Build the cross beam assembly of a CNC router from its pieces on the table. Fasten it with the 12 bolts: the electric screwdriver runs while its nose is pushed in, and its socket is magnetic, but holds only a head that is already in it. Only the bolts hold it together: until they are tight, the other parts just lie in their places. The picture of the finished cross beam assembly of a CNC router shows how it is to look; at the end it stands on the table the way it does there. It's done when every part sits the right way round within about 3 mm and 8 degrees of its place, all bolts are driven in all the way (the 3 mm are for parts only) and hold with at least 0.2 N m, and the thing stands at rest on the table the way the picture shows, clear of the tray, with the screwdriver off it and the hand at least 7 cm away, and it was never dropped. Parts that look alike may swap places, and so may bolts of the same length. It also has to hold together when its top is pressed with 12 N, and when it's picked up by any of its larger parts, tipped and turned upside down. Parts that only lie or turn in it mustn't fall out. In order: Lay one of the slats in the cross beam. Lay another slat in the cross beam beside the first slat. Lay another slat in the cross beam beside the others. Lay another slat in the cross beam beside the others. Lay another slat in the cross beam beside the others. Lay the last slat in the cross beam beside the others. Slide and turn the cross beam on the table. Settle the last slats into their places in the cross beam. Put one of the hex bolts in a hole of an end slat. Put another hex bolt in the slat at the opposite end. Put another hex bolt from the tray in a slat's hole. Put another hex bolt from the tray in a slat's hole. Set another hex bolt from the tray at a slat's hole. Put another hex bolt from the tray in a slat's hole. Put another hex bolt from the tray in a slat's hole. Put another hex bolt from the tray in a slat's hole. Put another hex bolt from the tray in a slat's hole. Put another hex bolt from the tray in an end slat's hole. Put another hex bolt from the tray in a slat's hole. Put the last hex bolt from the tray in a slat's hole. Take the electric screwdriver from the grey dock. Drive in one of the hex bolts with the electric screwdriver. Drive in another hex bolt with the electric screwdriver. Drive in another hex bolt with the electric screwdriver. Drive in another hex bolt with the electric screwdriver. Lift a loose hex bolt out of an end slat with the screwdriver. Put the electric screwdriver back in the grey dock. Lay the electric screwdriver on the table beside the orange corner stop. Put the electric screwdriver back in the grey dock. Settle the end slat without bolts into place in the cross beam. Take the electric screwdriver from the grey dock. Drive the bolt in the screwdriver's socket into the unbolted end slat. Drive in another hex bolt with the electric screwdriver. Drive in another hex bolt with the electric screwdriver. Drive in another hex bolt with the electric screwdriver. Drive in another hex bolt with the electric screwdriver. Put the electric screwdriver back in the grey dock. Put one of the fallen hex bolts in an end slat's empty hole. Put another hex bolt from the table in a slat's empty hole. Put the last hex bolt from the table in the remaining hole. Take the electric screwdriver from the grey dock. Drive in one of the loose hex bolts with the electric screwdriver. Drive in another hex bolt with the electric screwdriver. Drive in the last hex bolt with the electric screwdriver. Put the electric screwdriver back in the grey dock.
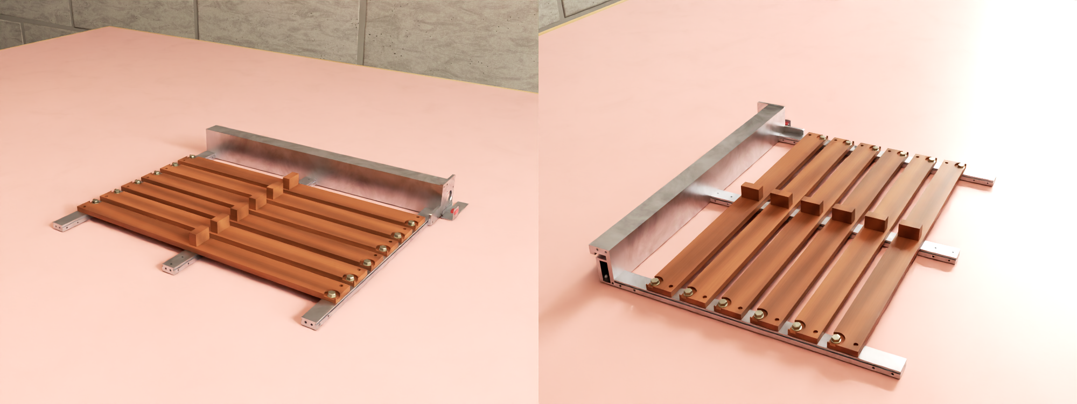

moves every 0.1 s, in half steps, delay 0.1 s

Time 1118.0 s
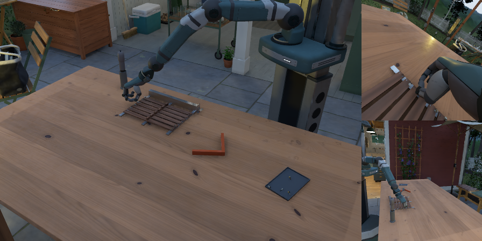C534 R437709611490596476405498531000t517540606i519551607m506543570e535599618

R496508475500496500500t500489501i498514501m500500504
R495514478500496500500t499489499i498514500m500500504
R496516484t500492499
R498516492
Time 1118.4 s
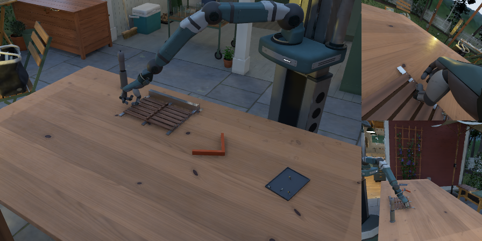C534 R436711606491597476404498529009t517530606i518565608m506543573e535602616

R501512497
R500504500
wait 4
R500502500
R500504500t500501500i500499500
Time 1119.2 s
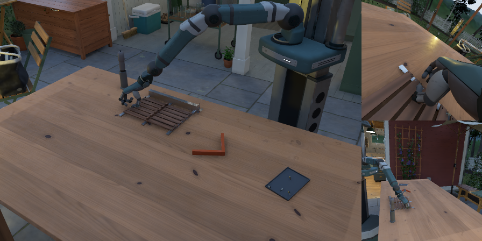C534 R436713605491596475404498528012t518527606i517567608m506543574e535604616

R500504500t500505500i501495500
hold
Rt500501500i500499500
Rt500502499i500498499m500500498
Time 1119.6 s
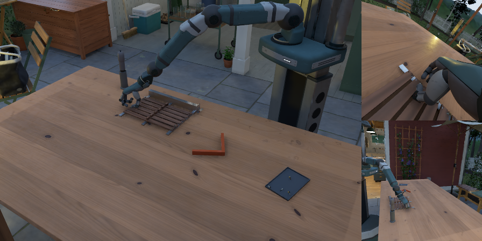C534 R436713605491596475404498528006t518531606i518563608m506543574e535605616

Rt500504498i500496498m500500497
Rm500500497
Rt501504499i501496499m500500497
Rt500498502i500501502m500500503
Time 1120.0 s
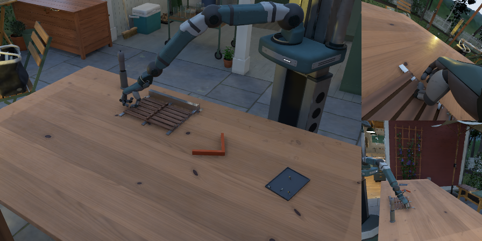C534 R436713605491596475404498528002t518534605i518560606m506543571e535605616

Rt500498501i500501501
Rt500501500i500499500m500500501
Rt500504498i500496498m500500497
Rt500504498i500495498
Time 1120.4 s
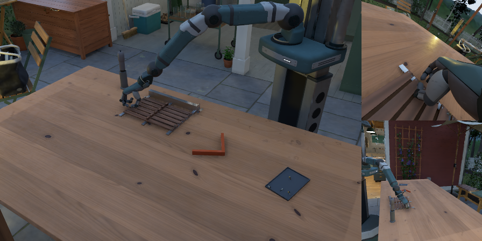C534 R436713605491596475404498528002t518534606i519559607m506543573e535605616

Rt500504499m500500497
Ri500498500m500500497
Rt500500501i500500501m500500497
Rm500500497
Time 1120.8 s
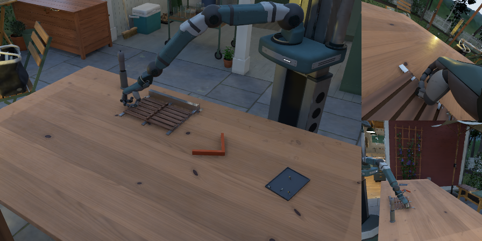C534 R436713605491596475404498528000t518538604i519555605m506543569e535605616

Rm500501498
Ri500502501
Rt500499501m500500501
Rt500497501i499503501m500500504
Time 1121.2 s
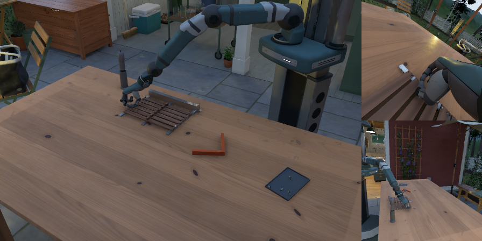C534 R436713605491596475404498528000t518538605i519555606m506544566e535605616

Rt500496502i499504501m500499507
Rt500496501m500500506
R500500500m500500502
Ri500501500m500500502
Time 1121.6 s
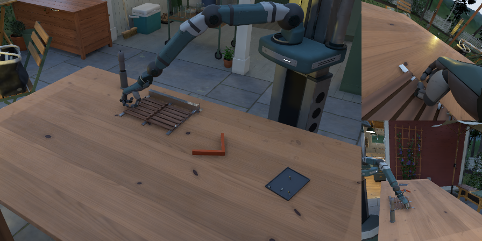C534 R436714605491596475404498528002t518535606i518560608m506543572e535605616

Rm500500502
Rt500499500i500501500
R500494500
R502484499
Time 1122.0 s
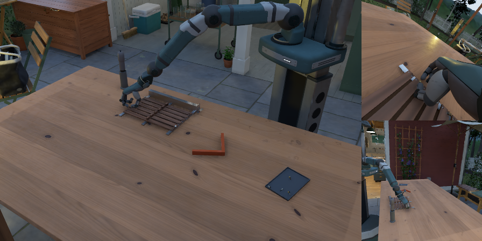C534 R436713605491596475404498528004t518533606i518561608m506543574e535605616

R504480512500502500500
R509478534500506500500
R507484535
R503492519
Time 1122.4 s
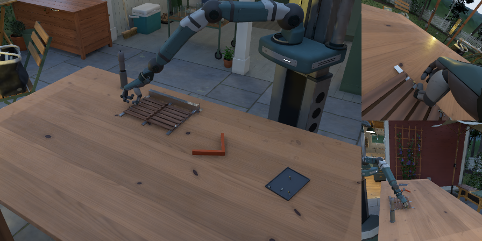C534 R437709610490596476405498531004t518533606i518561608m506543574e535599618

hold
hold
hold
hold
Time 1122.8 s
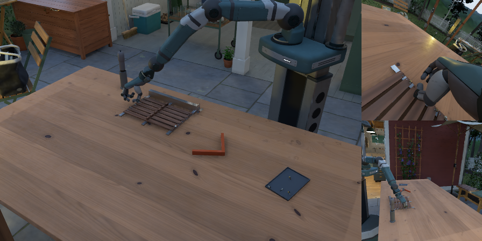C534 R437709611490597476405498531004t518533606i518561608m506543574e535599618

hold
hold
hold
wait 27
R499488498
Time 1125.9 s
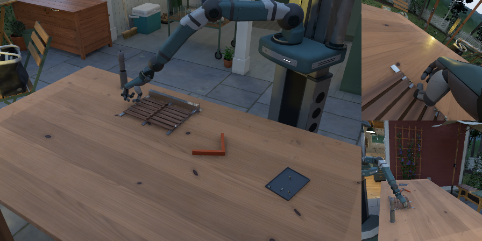C534 R437709611490597476405498531004t518533606i518561608m506543574e535599618

R499466498
R503450480500496500500
R507446453500492500500
R513460427500488500500
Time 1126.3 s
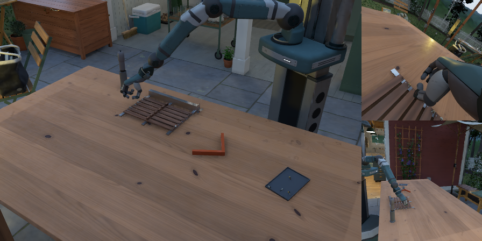C534 R437703609490597476405498530004t518533606i518561608m506543574e536593618

R520480410502484499500
R523494404502482499500
R525500403502484499500
R528500401500484500500
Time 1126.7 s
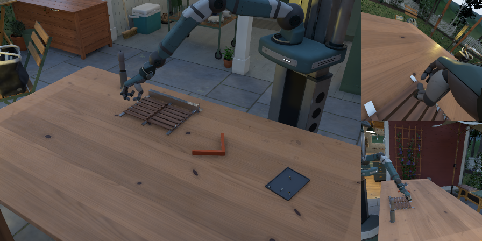C534 R441697591493597476402498519004t518533606i518561608m506543574e537587609

R535500397500482500500
R538500398502482499500
R539500399502482499500
R543500402502482499500
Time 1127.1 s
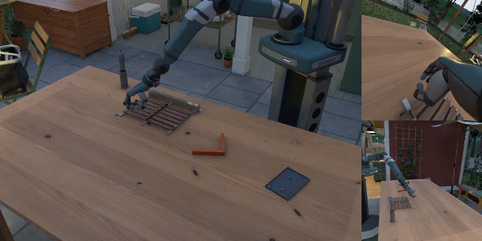C534 R448697570496597476400498506004t518533606i518561608m506543574e540585599

R546498407500482500500
R551498409500482500500
R554502410502482499500
R555504412502482499500
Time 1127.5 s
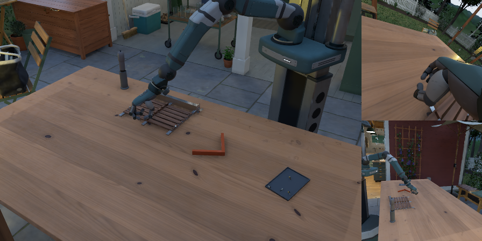C534 R460697548500597477400498491004t518533606i518561608m506543574e544583587

R556502411500482500500
R558498414501482502500
R564498416503480501500
R566498419502480499500
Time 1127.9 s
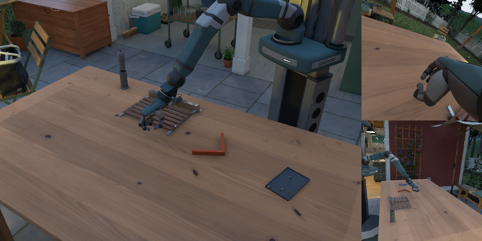C534 R471698532503597478402498479004t518533606i518561608m506543574e548582581

R567500423502482499500
R572502427500482500500
R577502429500482500500
R580502430502480499500
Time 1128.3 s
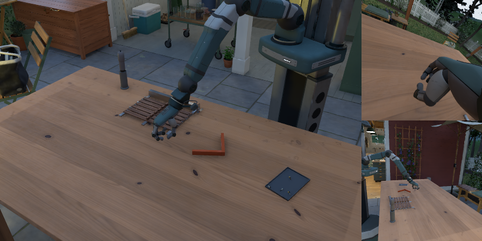C534 R485698515505598480406498465004t518533606i518561608m506543574e554580572

R578502431503480501500
R580502434501480502500
R582502438500482500500
R586500440502482499500
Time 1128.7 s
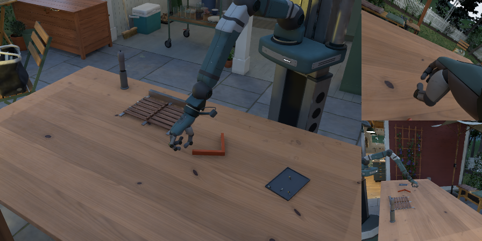C534 R502698501507598482413498451004t518533606i518561608m506543574e561578564

R587498442500480500500
R589496445500480500500
R592498448500482500500
R596498451500480500500
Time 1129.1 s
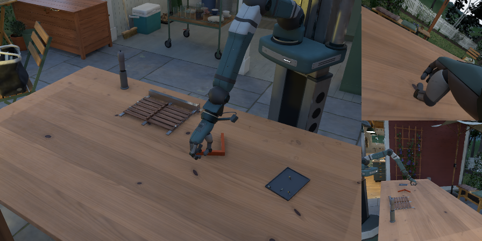C534 R521698489509598484421498439004t518533606i518561608m506543574e569576558

R599500456502480499500
R601498459500480500500
R600498462500482500500
R599498465500482500500
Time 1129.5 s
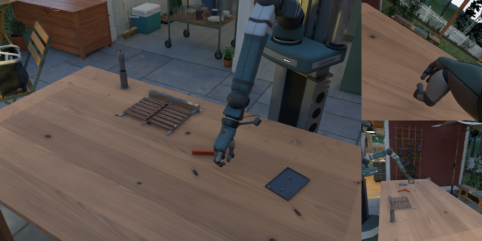C534 R542698480511598486430498428004t518533606i518561608m506543574e579574552

R600502467500482500500
R594502472500484500500
R587500476502484499500
R578502481502486499500
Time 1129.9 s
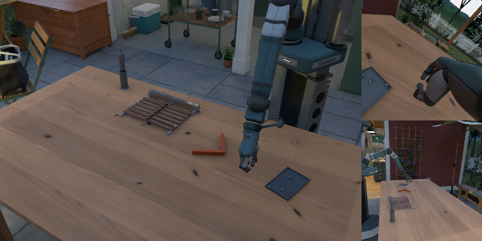C534 R562698473513598488441498419004t518533606i518561608m506543574e588573548

R568508486499488498500
R548516492499492498500
R527524495
R512522496500498500500
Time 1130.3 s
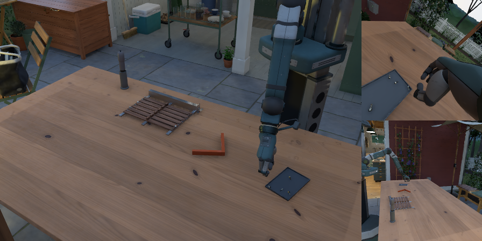C534 R576700470514598490448498415004t518533606i518561608m506543574e595573545

hold
hold
hold
hold
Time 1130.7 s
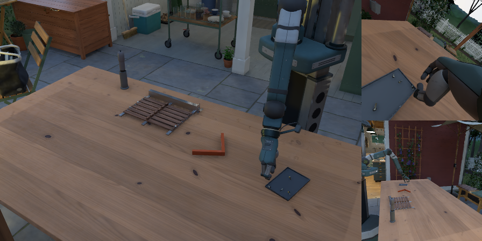C534 R577702469514598490449498414004t518533606i518561608m506543574e595576544

hold
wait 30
R506500503t499490500i499509500
R520502512502498499500t497483504i497521505
R535504520505496497500t498481512i496527516
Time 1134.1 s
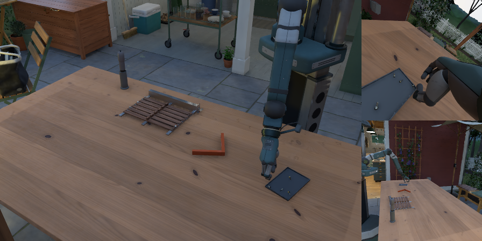C534 R579703471515598490449499414018t517524607i517571610m506543575e596575544

R554504528511496494500t499478517i499521516
R566504537512496493500t501482513i500510509
R571506543514494492500t501490505i501504502
R570506546512494493500t500497501
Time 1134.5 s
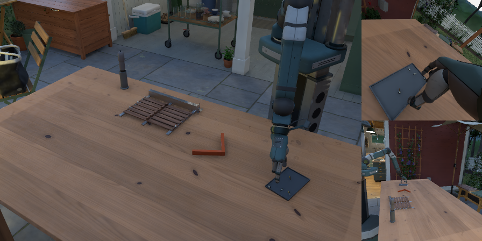C534 R591704477519598498452507412051t516502624i515592625m506543575e600572544

R564510547507492496500t500498500i500502500
R556512545502492499500
R544512535500492500500t499499500
R534516525
